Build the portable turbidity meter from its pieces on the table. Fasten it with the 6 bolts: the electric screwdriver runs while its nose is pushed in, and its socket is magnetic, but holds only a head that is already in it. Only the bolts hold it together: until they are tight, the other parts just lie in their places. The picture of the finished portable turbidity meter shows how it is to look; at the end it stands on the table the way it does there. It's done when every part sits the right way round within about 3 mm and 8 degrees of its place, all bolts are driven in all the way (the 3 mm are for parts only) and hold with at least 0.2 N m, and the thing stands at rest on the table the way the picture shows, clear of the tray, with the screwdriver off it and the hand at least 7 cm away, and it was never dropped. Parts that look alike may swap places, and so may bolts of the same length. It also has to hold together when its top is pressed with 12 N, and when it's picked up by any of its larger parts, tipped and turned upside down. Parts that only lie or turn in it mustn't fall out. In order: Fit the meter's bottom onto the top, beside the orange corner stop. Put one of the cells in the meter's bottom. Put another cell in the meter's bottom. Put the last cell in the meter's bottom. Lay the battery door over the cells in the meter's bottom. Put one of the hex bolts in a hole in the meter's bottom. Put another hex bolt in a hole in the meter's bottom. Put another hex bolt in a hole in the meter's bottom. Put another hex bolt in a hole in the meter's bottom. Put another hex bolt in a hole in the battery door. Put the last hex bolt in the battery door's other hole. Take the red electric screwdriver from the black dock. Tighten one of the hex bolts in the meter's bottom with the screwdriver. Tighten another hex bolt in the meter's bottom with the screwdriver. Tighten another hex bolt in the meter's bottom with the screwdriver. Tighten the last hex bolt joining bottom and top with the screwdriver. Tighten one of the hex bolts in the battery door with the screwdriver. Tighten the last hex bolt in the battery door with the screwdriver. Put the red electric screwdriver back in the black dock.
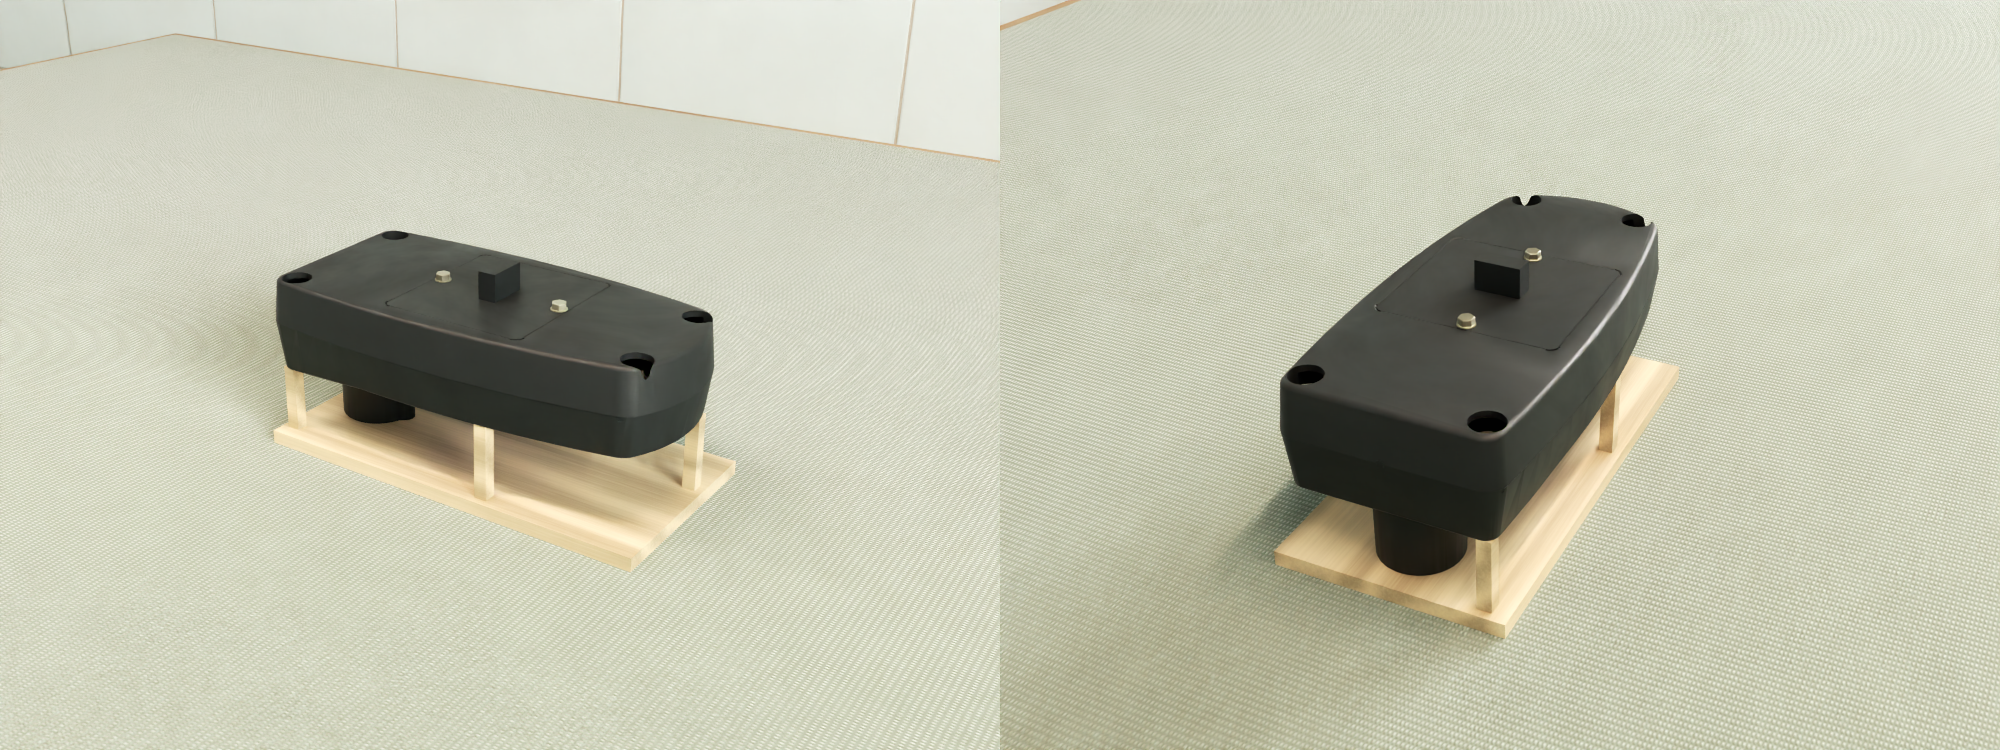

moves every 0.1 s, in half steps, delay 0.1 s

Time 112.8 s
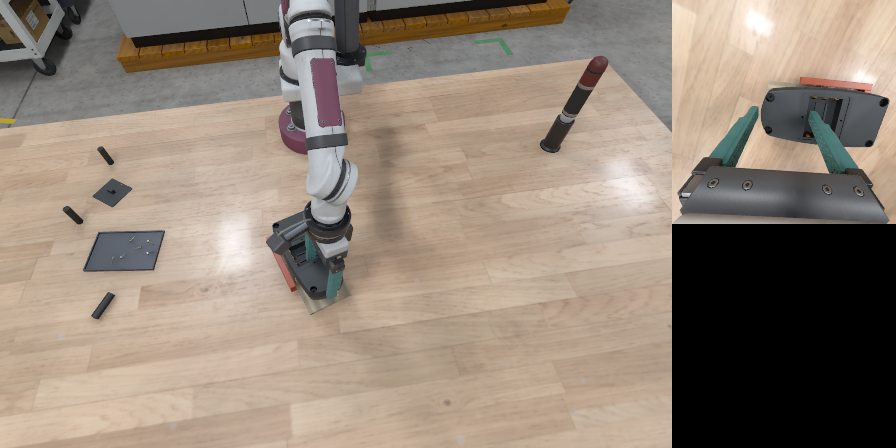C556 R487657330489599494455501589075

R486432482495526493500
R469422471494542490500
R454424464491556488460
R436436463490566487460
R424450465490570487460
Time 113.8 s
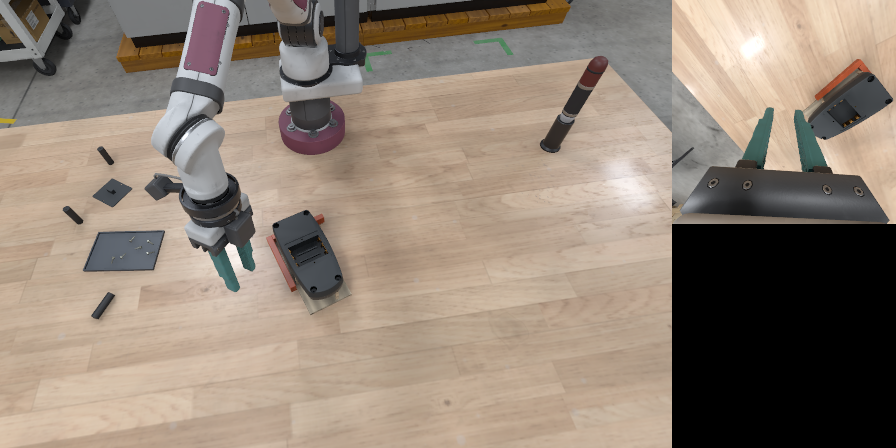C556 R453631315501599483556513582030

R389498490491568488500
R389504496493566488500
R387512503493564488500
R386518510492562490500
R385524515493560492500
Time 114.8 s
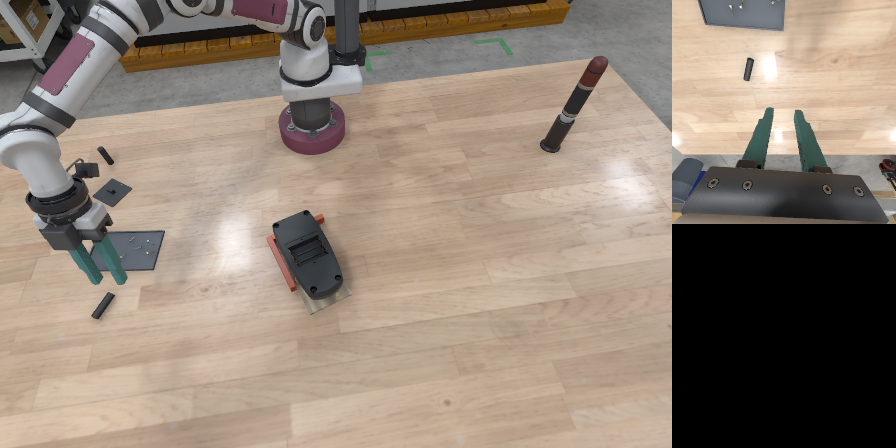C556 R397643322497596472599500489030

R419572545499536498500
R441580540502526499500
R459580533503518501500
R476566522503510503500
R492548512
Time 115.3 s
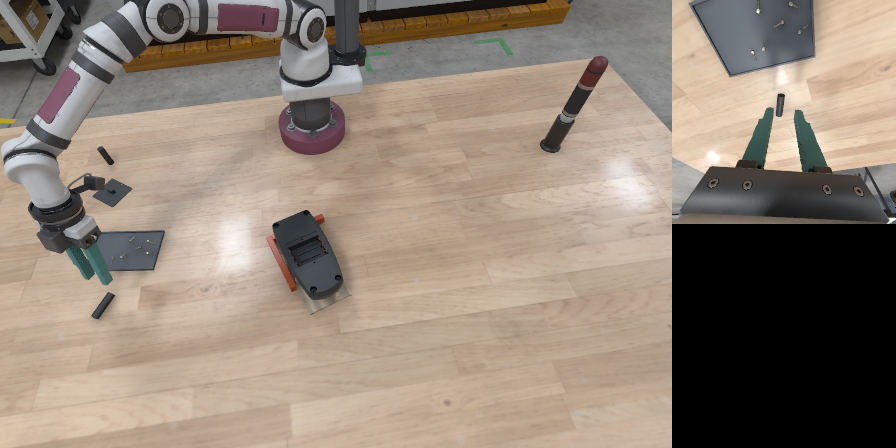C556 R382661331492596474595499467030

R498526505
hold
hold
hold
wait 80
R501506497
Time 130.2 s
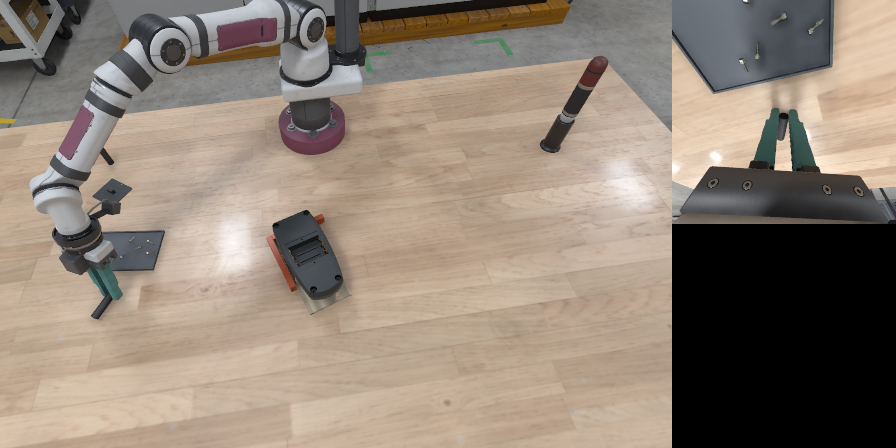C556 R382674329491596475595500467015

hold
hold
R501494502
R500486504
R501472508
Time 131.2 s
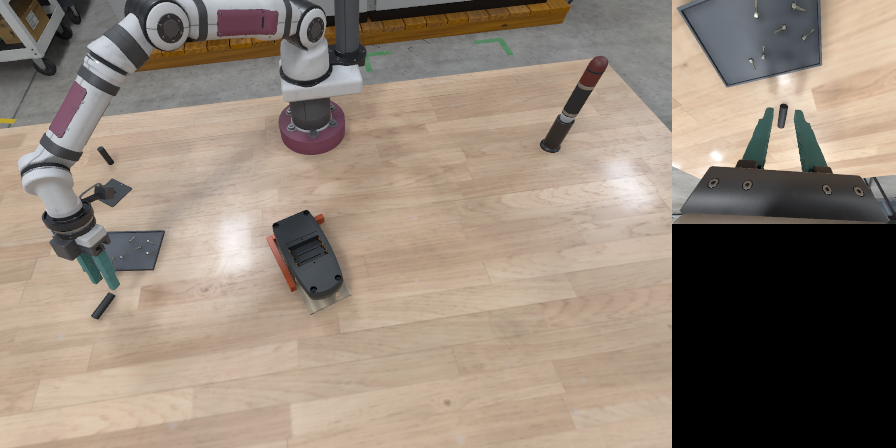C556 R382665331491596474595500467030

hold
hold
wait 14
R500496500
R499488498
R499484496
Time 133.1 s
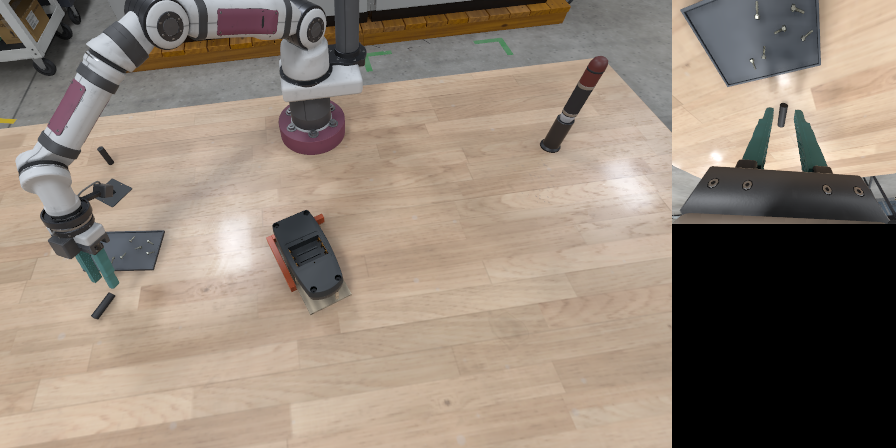C556 R383664331491596475595500467030

R496490491
R495500487500502500500
R495512487
R496516491
R498512494
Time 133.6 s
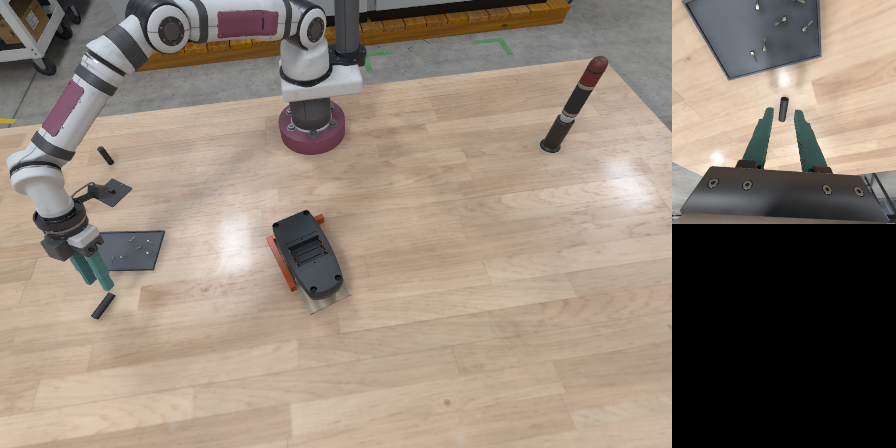C556 R382664329491596475594500467030

hold
hold
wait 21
R500502500
R501512504
R502524506500502500500
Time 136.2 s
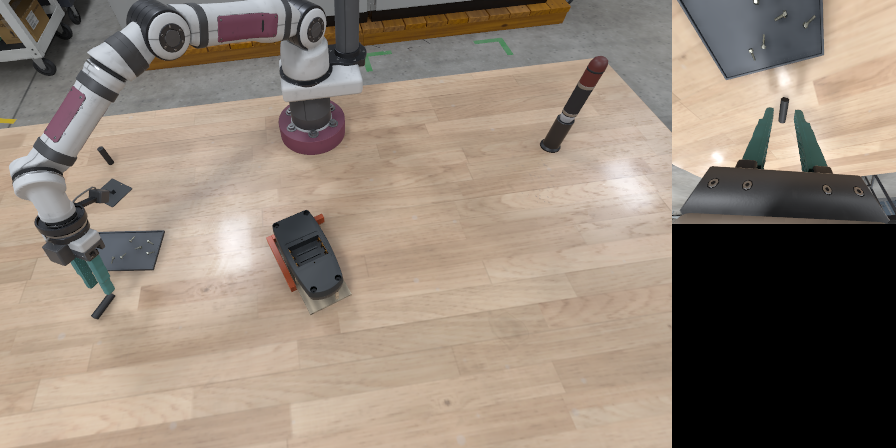C556 R381665328491596475594500467030

R504536505500504500500
R503542501500504500500
R501534497
R499520498
R499508498
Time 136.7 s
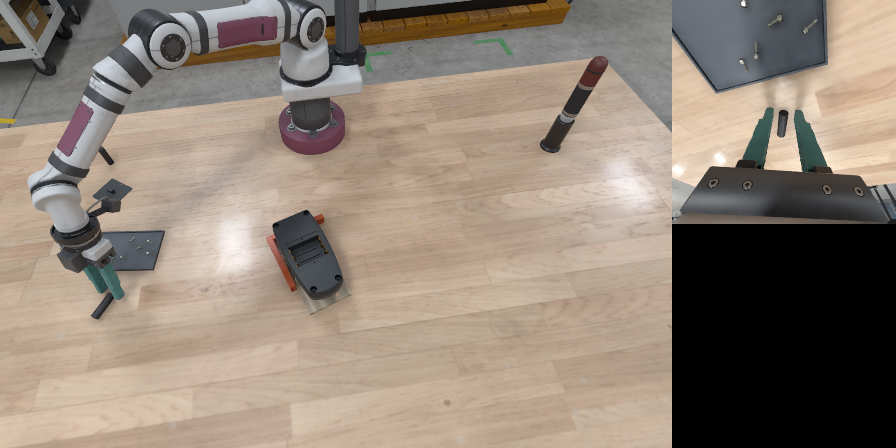C556 R382674329491596475594500465030

hold
hold
R500500500500502500470
hold
hold
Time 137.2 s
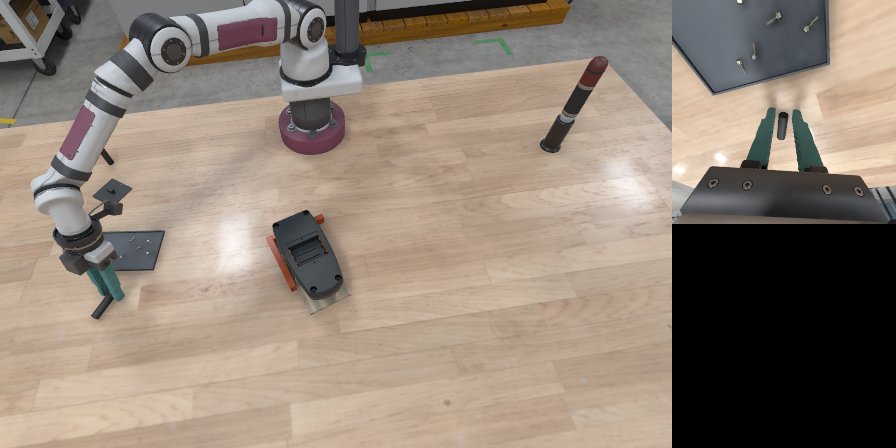C556 R382674329490596475593500464015

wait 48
R500498500
R501490502
R505476502
R523458504502504499500
R546448508503510497500
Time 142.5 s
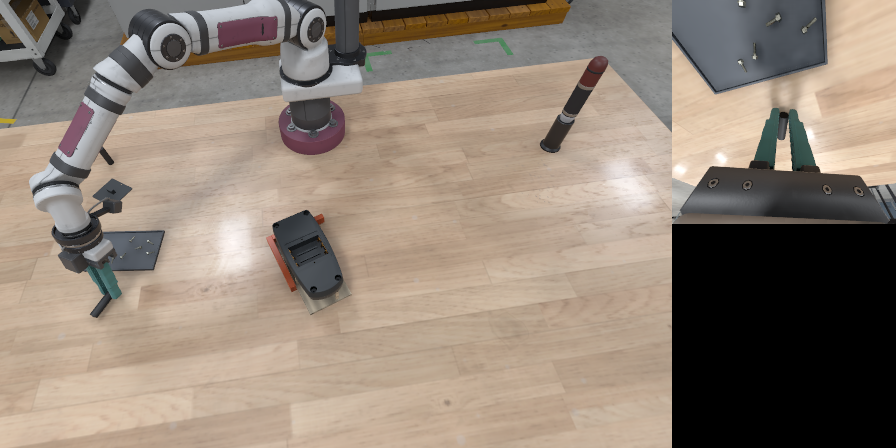C556 R383671329490596475593500463014

R573446512505516496500
R593452513507518495500
R600458515508520493500
R603462516507522491500
R605462517508522493500
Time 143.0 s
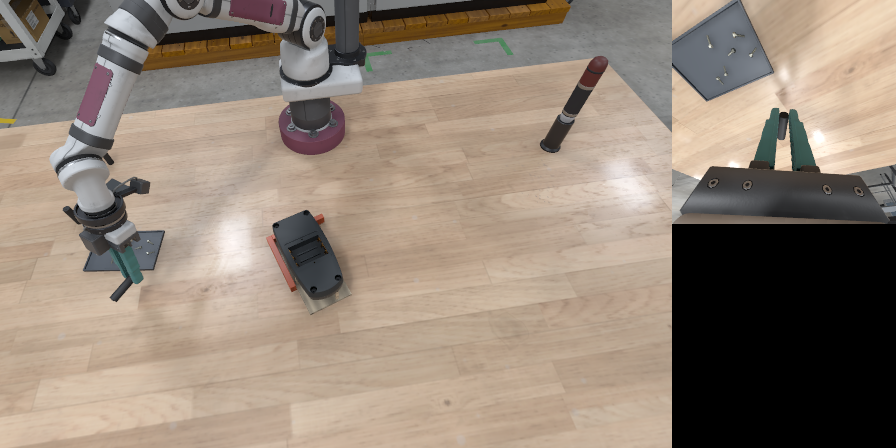C556 R403658332489597480586499450014

R609464515508522493500
R613468514508522493500
R613472514507522491500
R614472516507522491500
R612472518508522493500
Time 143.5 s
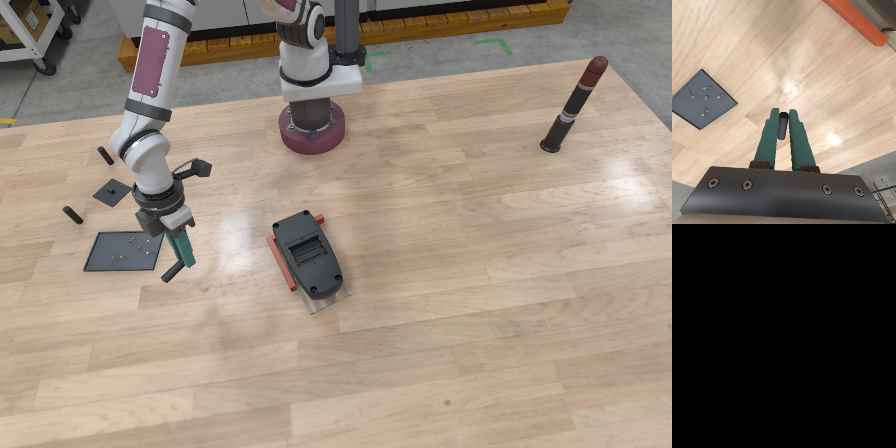C556 R432650336491599487575498433014

R611474521508522493500
R611478521507522491500
R614482518507522491500
R617486514508522493500
R617492514508522493500
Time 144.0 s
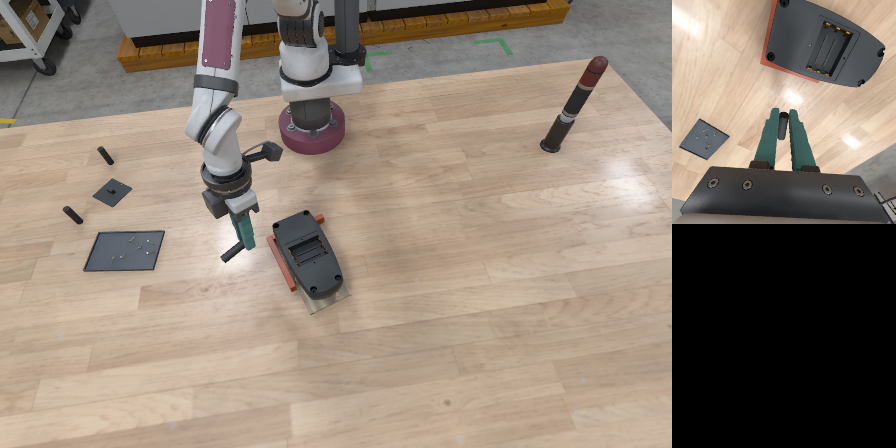C556 R461644341494600494560499420014

R614500516507520491500
R598514515505518492500
R578524513504516494500
R550528508
R525526503501504497500
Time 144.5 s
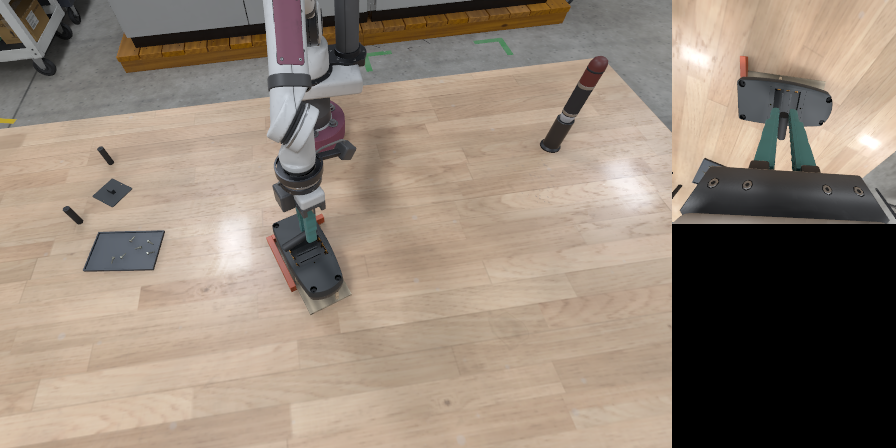C556 R485646345498600499546501411014

R509516501501502497500
hold
hold
hold
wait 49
R498504501
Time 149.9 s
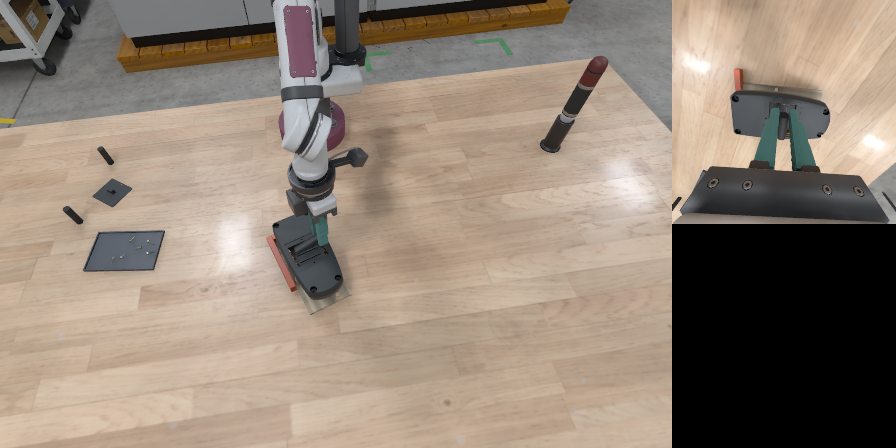C556 R487649345499600500545500411014

R498512501
R498520501
R498524501
R498524501
R500518500
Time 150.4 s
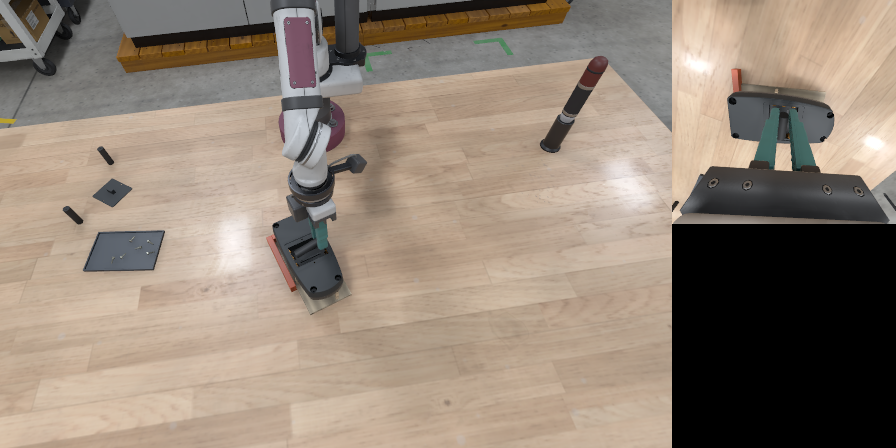C556 R487654346499600500545501411014

R500512500
R500506500
R500504500
hold
hold
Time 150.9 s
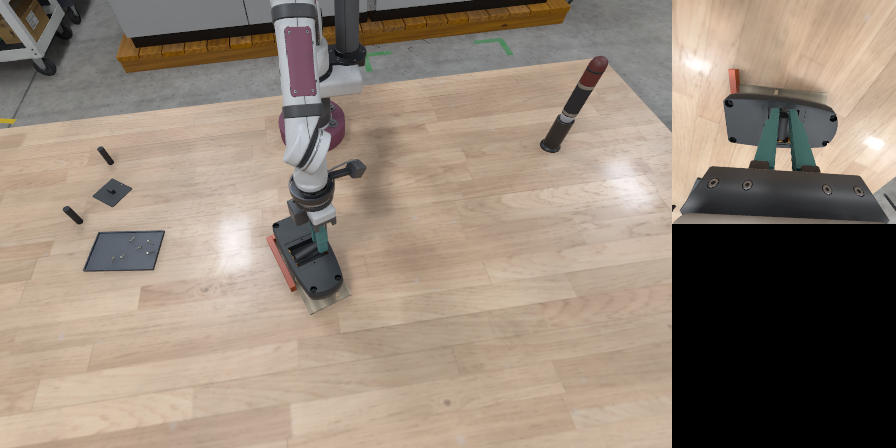C556 R487656346499600500545500411014

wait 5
R500500500500500500514
R500500500500500500507
hold
hold
R500498500500500500492
R500494500
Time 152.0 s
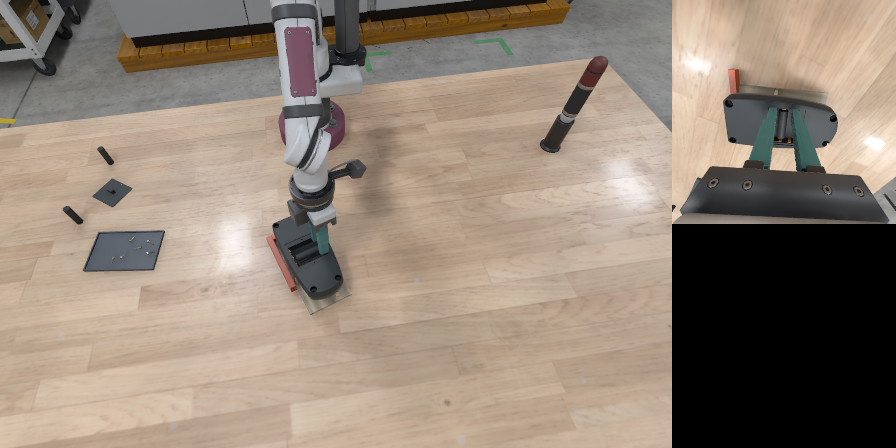C556 R487656346499600500545500411014

R498490501500500500494
R493490498
R487496494
R490504495
R495510498
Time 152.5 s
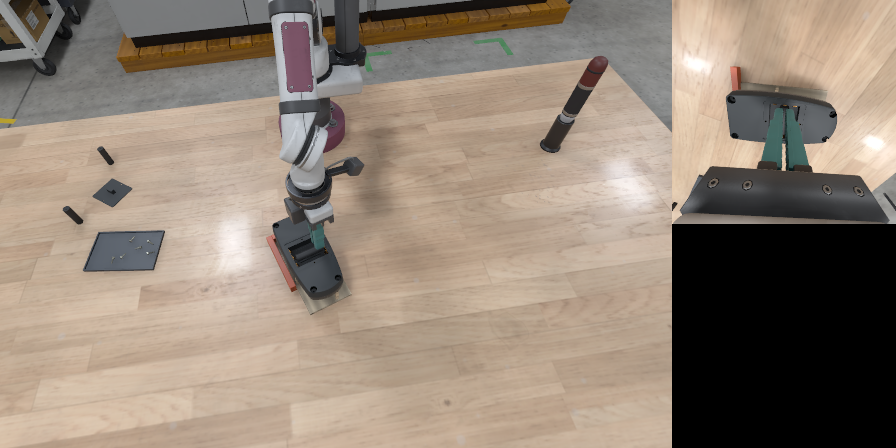C556 R485654345499600500545500411004

R498514501
R500514500
R500510500
R502508499
hold
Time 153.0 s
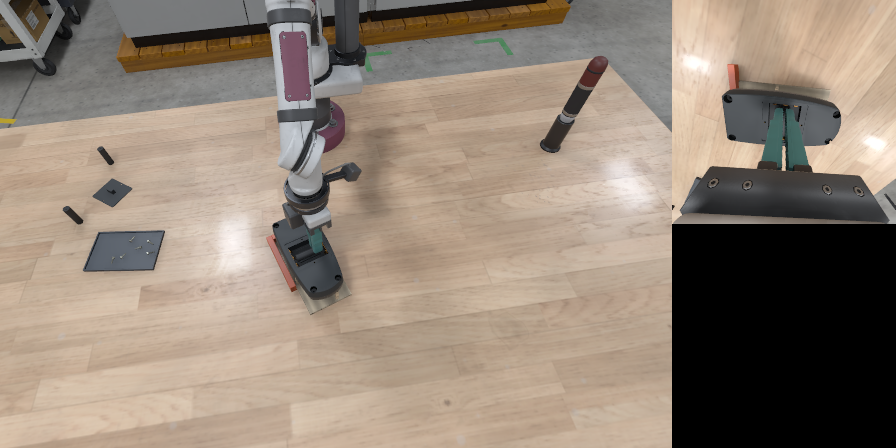C556 R485657345499600500545500411004

hold
hold
R500506500
hold
hold
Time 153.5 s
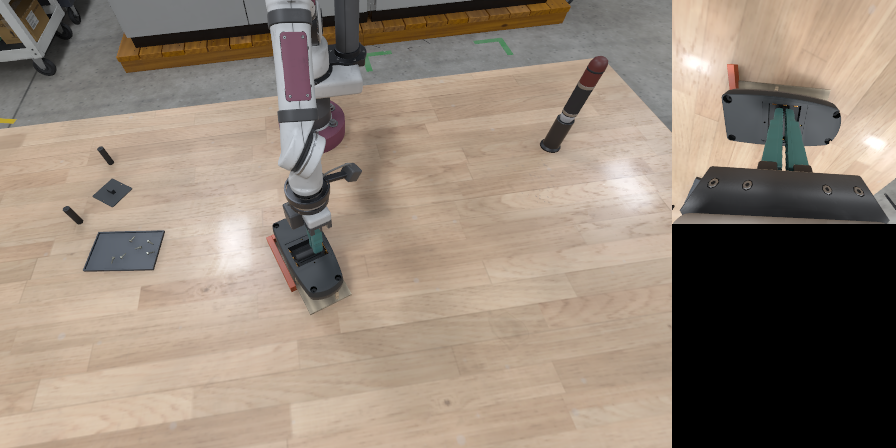C556 R485657345499600500545500411004

hold
hold
hold
hold
hold
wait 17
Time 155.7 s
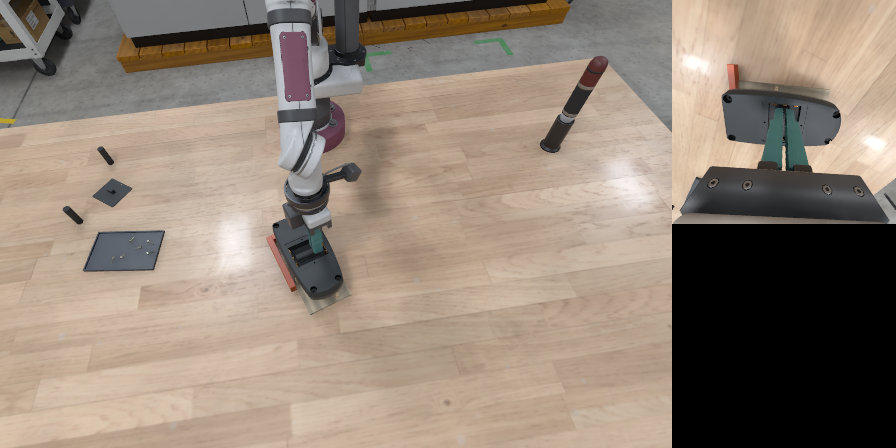C556 R485657345499600500545500411004

hold
hold
hold
hold
hold
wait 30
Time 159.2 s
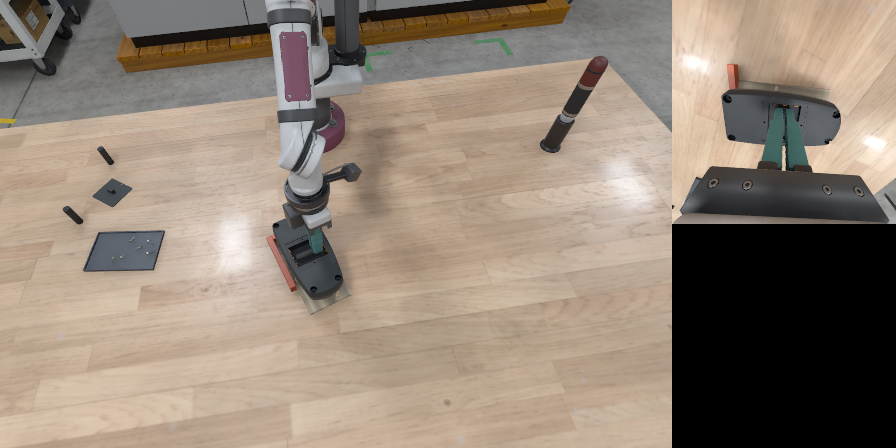C556 R485657345499600500545500411004

hold
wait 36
R498500501
R496490501
R484474504506492500500
R465460509515482501500
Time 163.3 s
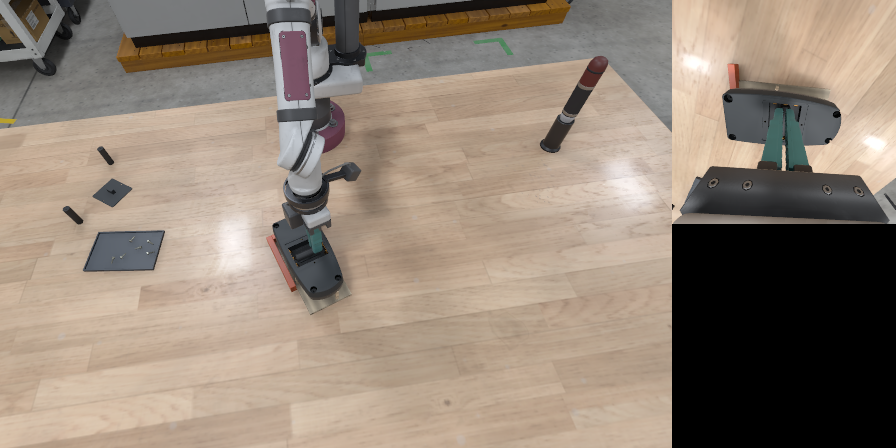C556 R484655345499600500546501411004

R437460516524472501500
R411470524533460502500
R394482531541452501526
R384492532544450502500
R381502531545450504500
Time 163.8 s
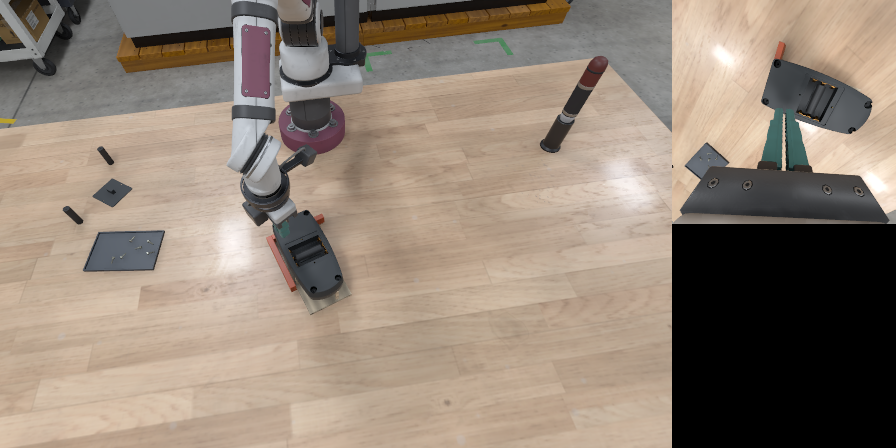C556 R464648350495597526571522433011

R381508529545448504500
R382510527543448505500
R381512525543448505500
R379514526543446505500
R379514526545446504500
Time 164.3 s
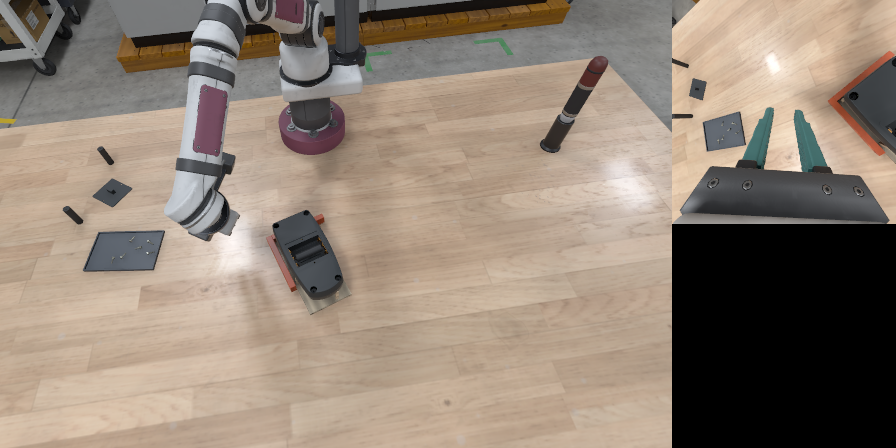C556 R433650357475581553590539483030

R378514524545446504500
R379512521543448505500
R379510521543446505500
R379512521543446505500
R379514519543446505500
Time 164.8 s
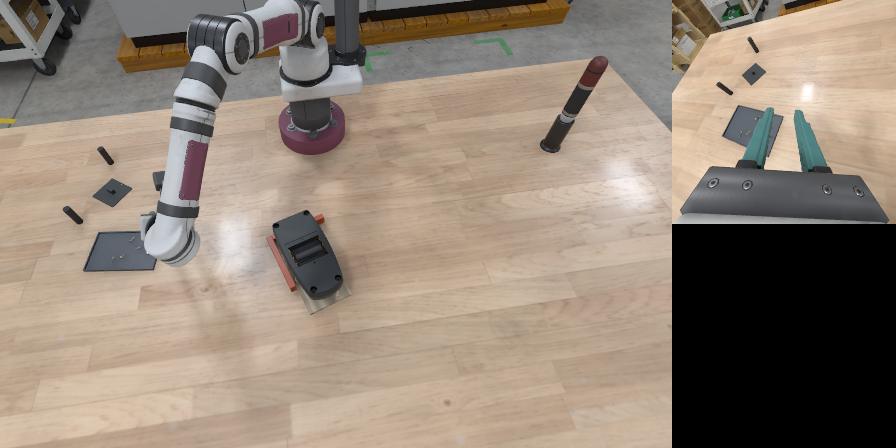C556 R402653363446558562584537539030

R379516519543446505500
R379516519542446503500
R381514519544446502500
R387514518539448502500
R398516518533454502500
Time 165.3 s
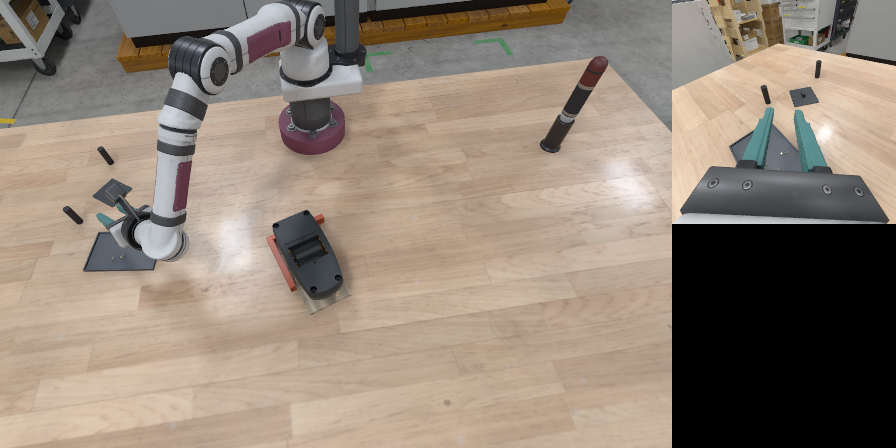C556 R370656368420535549556514582030

R418514515524466501500
R446512510516478502500
R470508505
hold
R496500500500498500500
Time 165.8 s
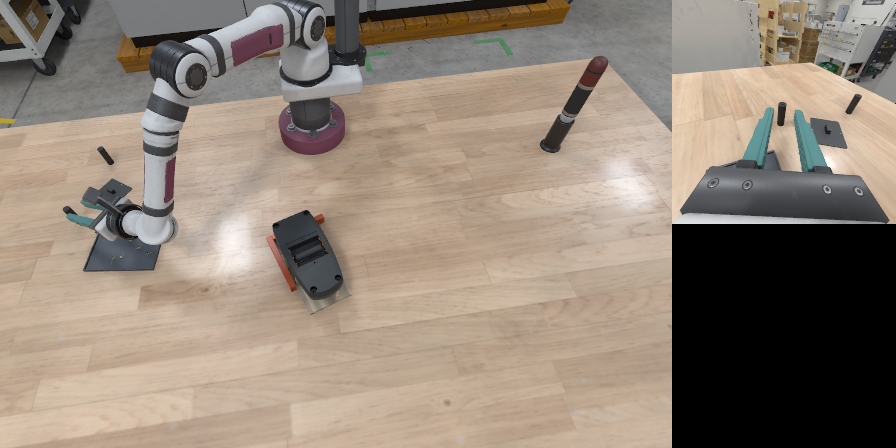C556 R355659371411527536537501593030

hold
hold
hold
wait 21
R494502502
R483506507
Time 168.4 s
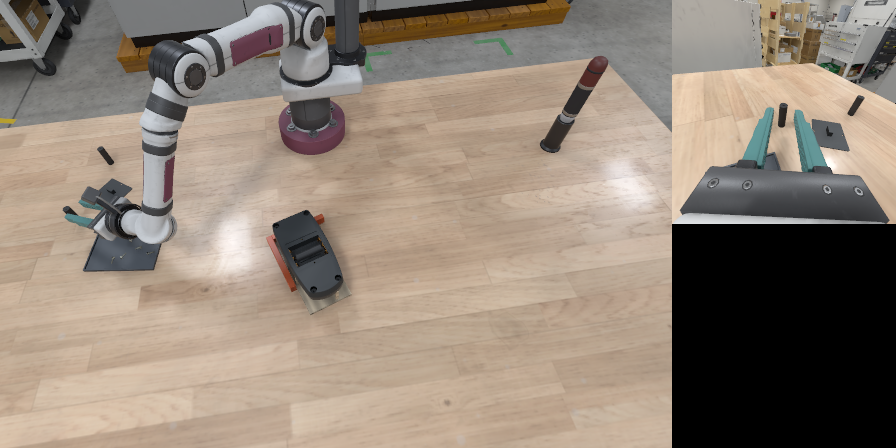C556 R354659371410527535537501593030

R472508511
R463512515
R463510515
R474506510
R487504505
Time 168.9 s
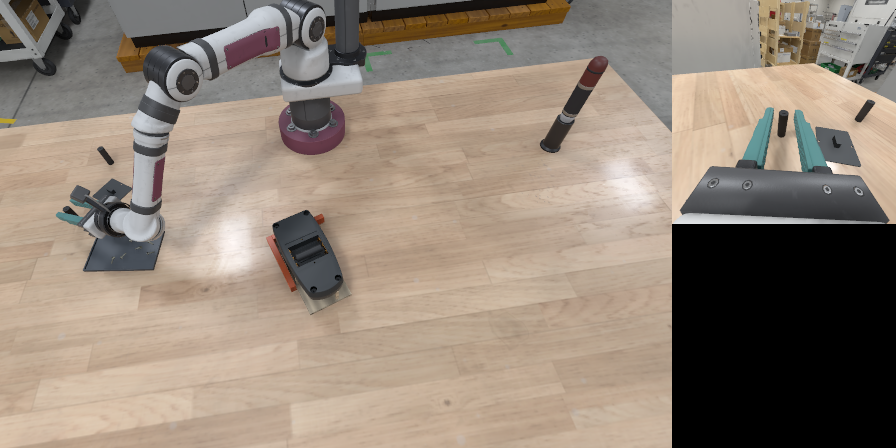C556 R346662374411527535537501593030

hold
hold
R500500500500500500470
hold
hold
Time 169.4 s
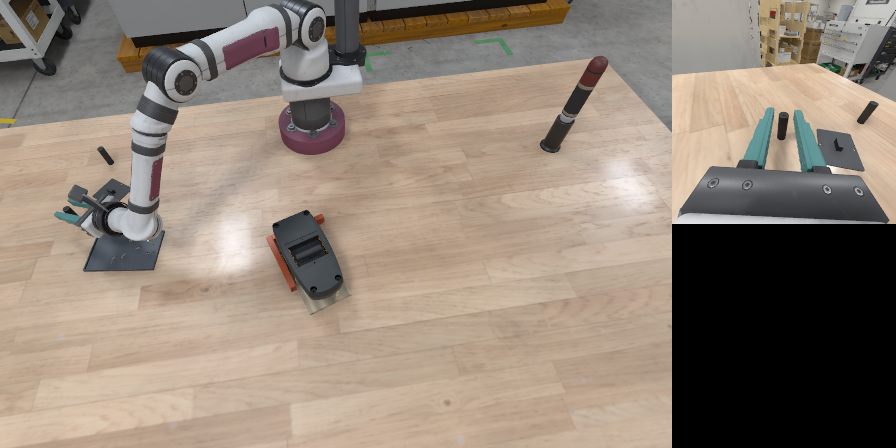C556 R346662375410527535537501593015

hold
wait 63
R500496500
R502486499
R508474499497504499500
R527460498491512499500
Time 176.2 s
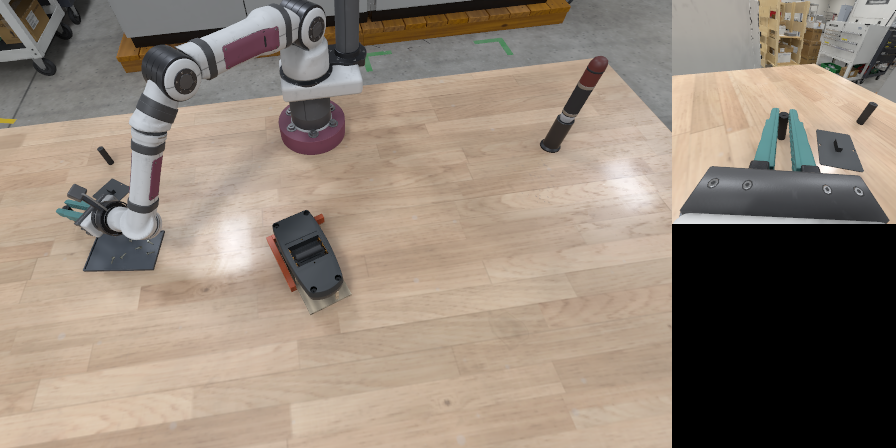C556 R346660375411527535537501593014

R552450495483522500500
R576450492472534500500
R596458488465544499500
R611464487463548497500
R617470487463548497500
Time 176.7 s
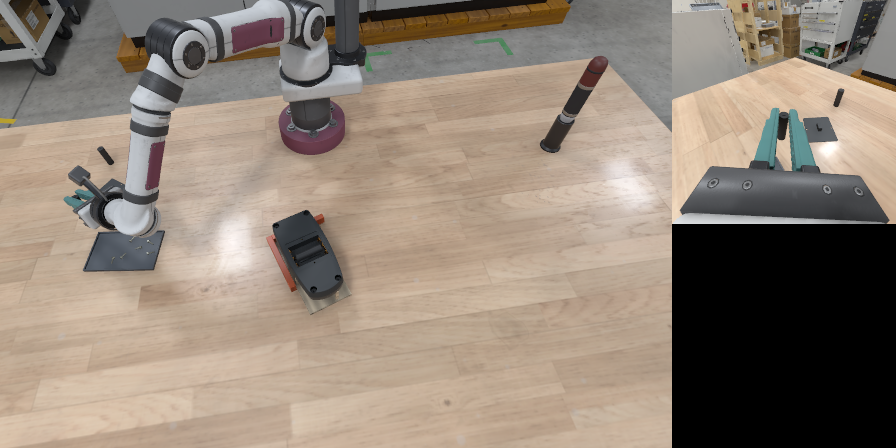C556 R364649373422538549559520578014

R621476485463550497500
R622482483463550497500
R621486481462550496500
R621486479460550496500
R622486476461550498500
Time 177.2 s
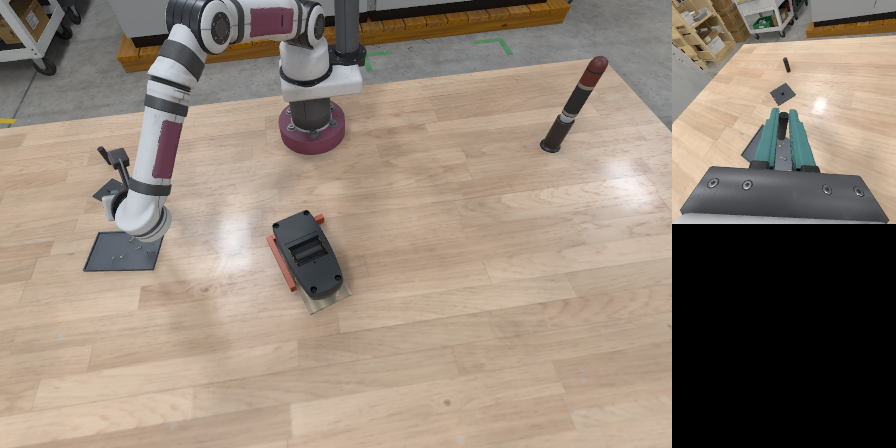C556 R394643369446558561584539538014

R625488475463548497500
R626492477462548496500
R624494477460548496500
R624494475460550496500
R624496475460550496500
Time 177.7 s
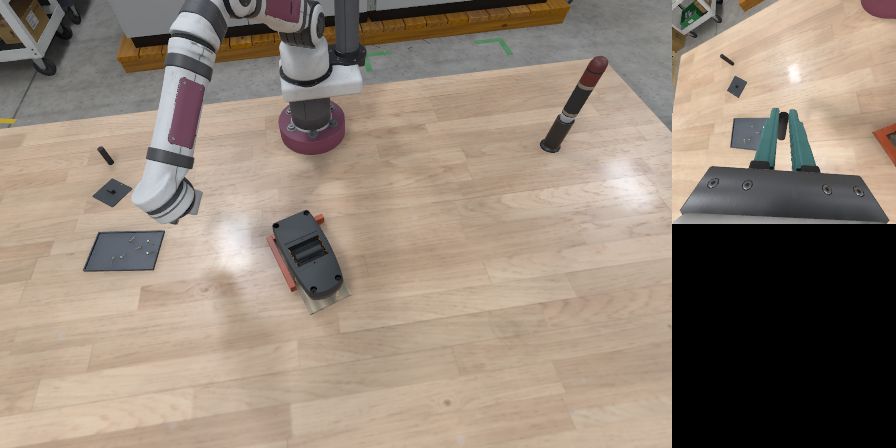C556 R426641363471579553590542486014

R623496474461548494500
R619498471461548494500
R617500469460548496500
R618504471460548496500
R619510469460548496500
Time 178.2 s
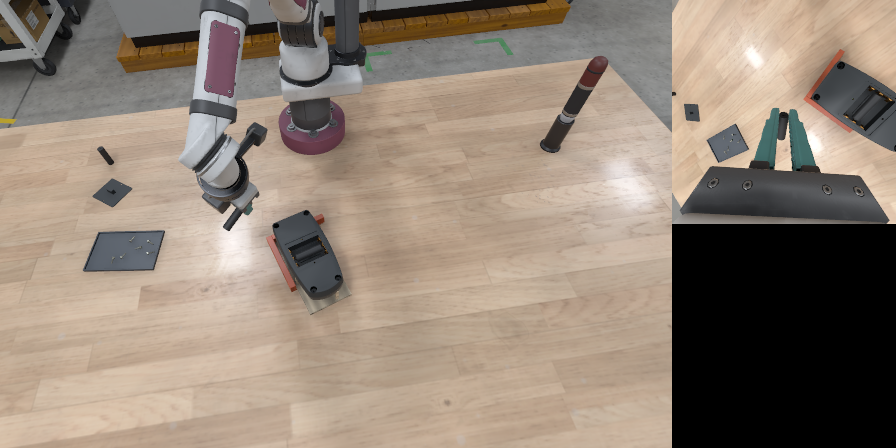C556 R457640356490595530574527439014

R617518469462546496500
R601528473464542495500
R576534481470534495500
R547532488481522495500
R525526492490512497500
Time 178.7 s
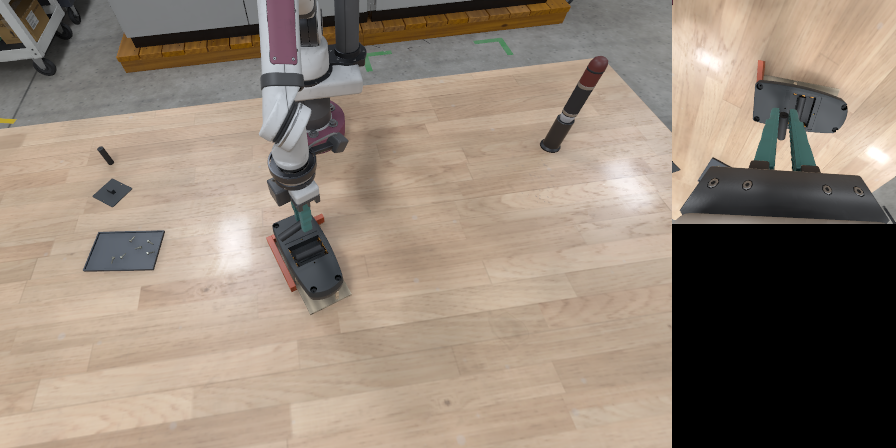C556 R482647350498600503548504412014

R509514496
hold
hold
R500500500498500501500
hold
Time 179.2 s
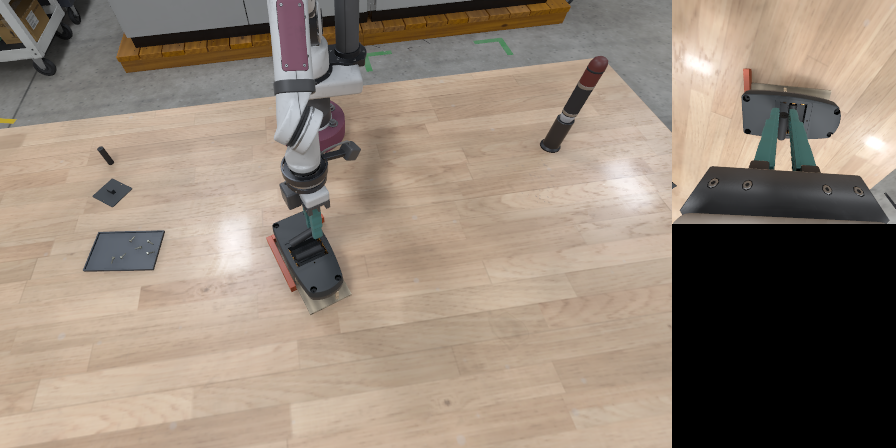C556 R484649349499600500545501411014

hold
hold
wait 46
R500504500
R499512498
R499518498
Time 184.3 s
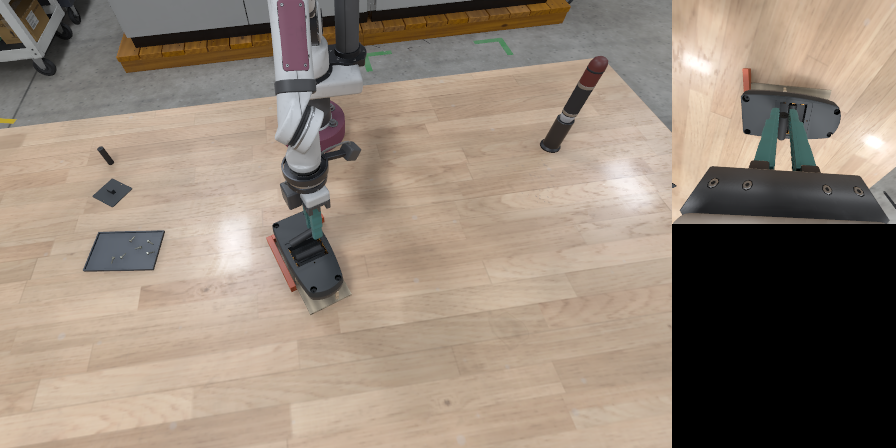C556 R484650349499600500545500411014

R500524500
R500524500
R500520500
R500512500
R500508500
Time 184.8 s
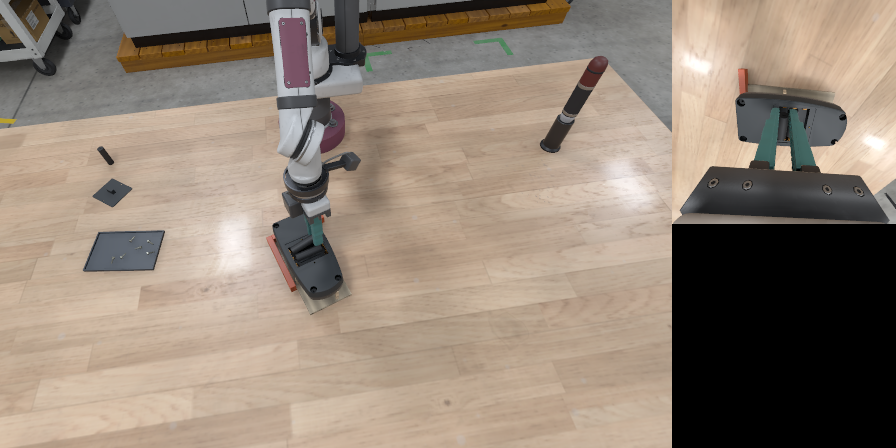C556 R484655349499600500545500411014

hold
hold
hold
hold
hold
